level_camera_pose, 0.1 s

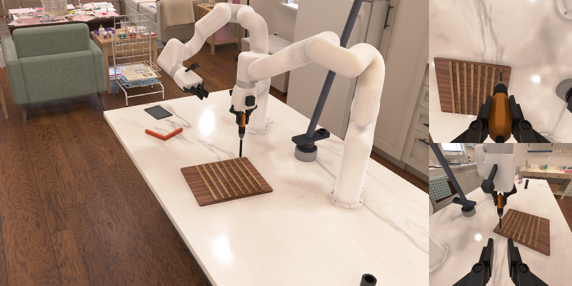R -40 722 1738, 68 36 -63, -68 0 -73, 22. L 136 764 1576, -2 100 2, 89 1 46, 27. Camera 1740, 1 49 87, 100 -2 0
R490680684568536437432500427022 L534691644498600502589501546027

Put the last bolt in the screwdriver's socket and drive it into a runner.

L534691644498600502589501546001
